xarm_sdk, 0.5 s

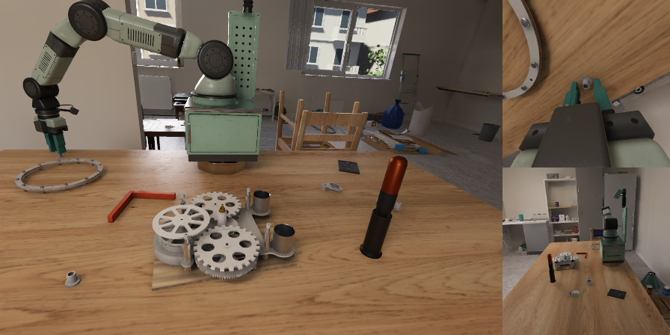R -83 -617 793, 0 0 -100, -46 -89 0, 28. Camera 930 -52 1158, -90 16 -40, 15 99 6
arm.set_servo_cartesian([-82.5, -617.1, 792.6, -179.9, 0.3, -27.5])
arm.set_gripper_position(258)

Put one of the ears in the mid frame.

arm.set_servo_cartesian([-82.0, -617.3, 778.7, -179.9, 0.3, -27.5])
